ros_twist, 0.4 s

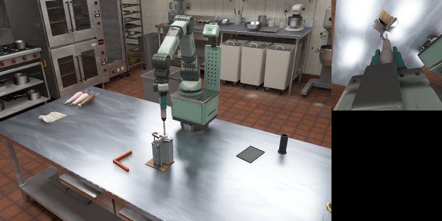R 462 90 357, 0 -1 -100, -73 -68 1, 34. Camera 1507 891 947, -72 -54 -43, -59 81 -4

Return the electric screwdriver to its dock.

twist: {linear: {x: -0.001, y: 0.000, z: 0.019}, angular: {x: 0.00, y: 0.00, z: 0.00}}
gripper: {position: 0.001}
